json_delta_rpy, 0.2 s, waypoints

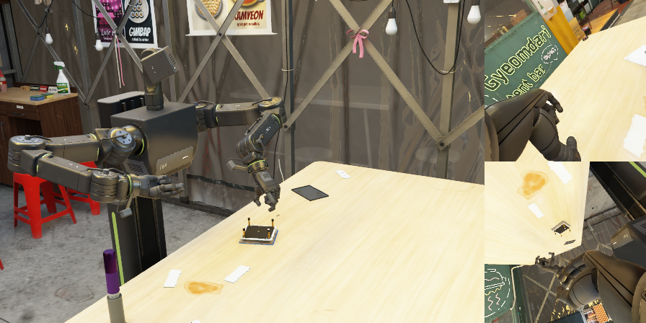R 435 -326 343, 80 59 12, -45 71 -55, 7, tips 13 31 102, 19 51 104, 5 50 103, -8 34 54, -18 33 49. L 539 -67 199, -1 -7 -100, -93 35 -1, 29, tips 13 -11 91, 13 -68 92, 5 -37 62, -8 -34 56, -18 -33 50. Base. Camera 1333 -1296 837, -55 78 -31, 82 56 -5

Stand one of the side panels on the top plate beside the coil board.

{"right": {"position": {"x": -6.0, "y": 31.2, "z": -11.4}, "rotation": {"roll": -3.8, "pitch": -8.0, "yaw": 9.2}, "grip": 0.23, "thumb": {"thumb_x": -0.4, "thumb_y": -9.2, "thumb_z": 2.9}, "index": {"index_x": 1.1, "index_y": 5.3, "index_z": 1.7}, "middle": {"middle_x": 0.0, "middle_y": 6.1, "middle_z": 2.9}, "ring": {"ring_x": 0.0, "ring_y": 0.0, "ring_z": 1.6}, "little": {"little_x": 0.2, "little_y": 0.0, "little_z": 0.8}}, "left": {"position": {"x": -6.6, "y": -12.9, "z": -21.7}, "rotation": {"roll": -0.8, "pitch": 0.0, "yaw": 1.3}, "thumb": {"thumb_x": 0.0, "thumb_y": 0.2, "thumb_z": 0.0}, "index": {"index_x": -0.9, "index_y": -0.2, "index_z": 0.0}, "middle": {"middle_x": 0.0, "middle_y": 0.0, "middle_z": 0.1}, "ring": {"ring_x": 0.0, "ring_y": 0.0, "ring_z": 0.1}, "little": {"little_x": 0.1, "little_y": 0.0, "little_z": 0.1}}, "base": {"forward": -0.1, "left": 0.0, "turn_left": 0.0}}
